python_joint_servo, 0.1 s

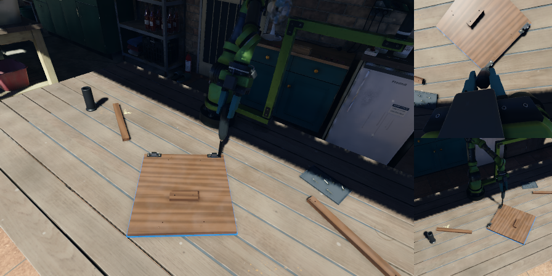R joints 4 -26 37 135 -9 57 12, 231 152 209, 36 1 -93, 3 -100 0, 29. Camera 792 431 593, -67 -40 -62, -57 82 8
arm.servo_j([0.069, -0.462, 0.645, 2.349, -0.162, 0.995, 0.213])
arm.gripper.move(0.029)

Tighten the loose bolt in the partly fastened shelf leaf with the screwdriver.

arm.servo_j([0.068, -0.461, 0.643, 2.352, -0.158, 0.991, 0.212])
arm.gripper.move(0.001)
